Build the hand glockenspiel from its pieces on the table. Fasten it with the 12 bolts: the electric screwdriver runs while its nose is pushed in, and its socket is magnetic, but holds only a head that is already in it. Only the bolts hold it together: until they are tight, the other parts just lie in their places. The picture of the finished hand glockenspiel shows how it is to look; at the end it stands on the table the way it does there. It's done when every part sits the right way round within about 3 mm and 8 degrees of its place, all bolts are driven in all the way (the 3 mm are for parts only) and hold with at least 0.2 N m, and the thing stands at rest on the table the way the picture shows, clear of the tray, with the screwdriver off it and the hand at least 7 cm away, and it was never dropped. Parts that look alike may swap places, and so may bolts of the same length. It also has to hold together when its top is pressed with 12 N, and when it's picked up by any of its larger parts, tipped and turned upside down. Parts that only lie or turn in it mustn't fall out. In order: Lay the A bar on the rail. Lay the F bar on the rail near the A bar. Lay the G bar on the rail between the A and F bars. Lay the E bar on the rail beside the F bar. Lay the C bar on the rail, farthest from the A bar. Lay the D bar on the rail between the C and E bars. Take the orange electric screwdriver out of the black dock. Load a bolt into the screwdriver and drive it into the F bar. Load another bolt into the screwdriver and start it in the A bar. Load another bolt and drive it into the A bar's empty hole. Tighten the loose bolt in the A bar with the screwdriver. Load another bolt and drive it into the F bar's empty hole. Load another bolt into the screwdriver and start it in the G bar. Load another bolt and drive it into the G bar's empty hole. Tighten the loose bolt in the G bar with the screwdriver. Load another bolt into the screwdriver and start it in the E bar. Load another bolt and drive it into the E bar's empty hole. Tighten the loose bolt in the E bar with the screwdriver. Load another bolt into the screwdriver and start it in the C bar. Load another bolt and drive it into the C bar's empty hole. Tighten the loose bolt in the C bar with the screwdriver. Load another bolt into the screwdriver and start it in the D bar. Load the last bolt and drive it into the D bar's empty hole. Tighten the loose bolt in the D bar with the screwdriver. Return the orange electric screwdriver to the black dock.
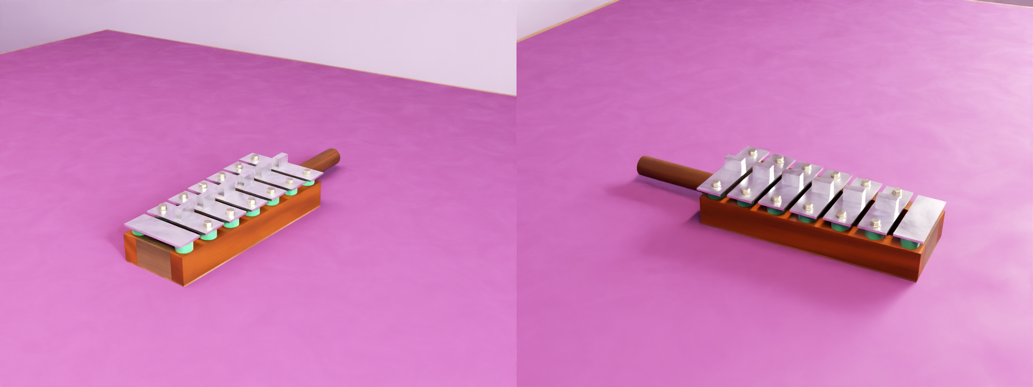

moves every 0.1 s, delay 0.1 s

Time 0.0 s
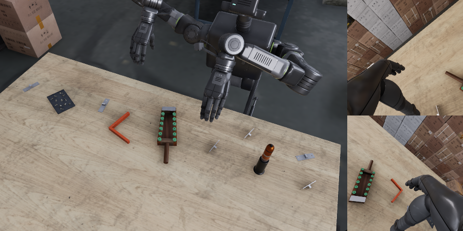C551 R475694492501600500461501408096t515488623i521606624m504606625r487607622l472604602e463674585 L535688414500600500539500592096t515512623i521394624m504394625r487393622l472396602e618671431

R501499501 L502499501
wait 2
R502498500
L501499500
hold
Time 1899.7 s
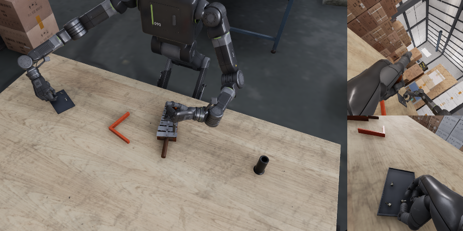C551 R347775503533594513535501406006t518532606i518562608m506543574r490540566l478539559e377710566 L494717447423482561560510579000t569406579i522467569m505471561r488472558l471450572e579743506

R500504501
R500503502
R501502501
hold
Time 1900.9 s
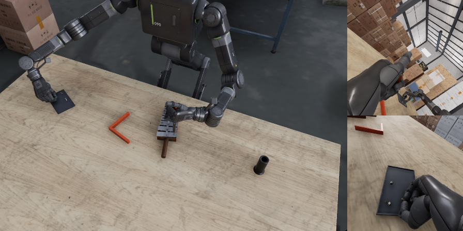C551 R347776503532594512533501406000t518537606i519554608m506543574r490540566l478539559e377711566 L494717447423482561560510579000t569406579i522467569m505471561r488472558l471450572e579743506

Rt500503500
R501500501
R501499501t500499500
R502497501t500501499i500497498m500500498r500500498l501500499
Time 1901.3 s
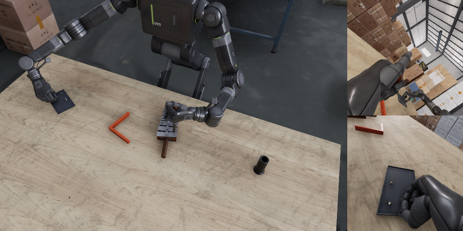C551 R347776503532594512534501406000t518538606i519552608m506543574r490540566l478539559e377711566 L494717447423482561560510579000t569406579i522467569m505471561r488472558l471450572e579743506

R502494501t500502498m500500497r500500497l501500497
R501491501t501504499i501496498m500500497
R501491500m500500497r500500497
R501494500m500500497r500500497l500500498
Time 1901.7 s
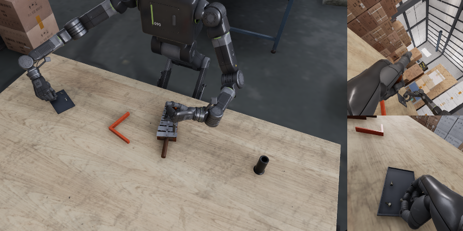C551 R347774503532594512534501406000t518538606i519552608m506543570r490540563l479539556e377711568 L494717447423482561560510579000t569406579i522467569m505471561r488472558l471450572e579743506

Rt500503498m500500497l500500498
Rm500500497r500500497l500500498
Rm500500497l500501498
Rm500500497r500501498
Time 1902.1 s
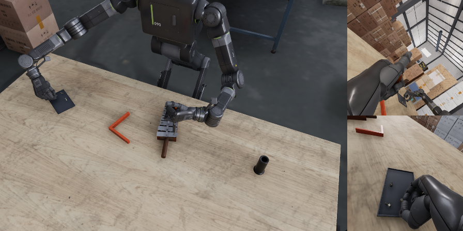C551 R347774503532594512534501406000t518538606i520552608m506544567r490540560l479540554e377711568 L494717447423482561560510579000t569406579i522467569m505471561r488472558l471450572e579743506

Rm500501498r500501498
Rl500501499
Rr500501499
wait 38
L501498501
R503495500500500499500 L501494503500501499500
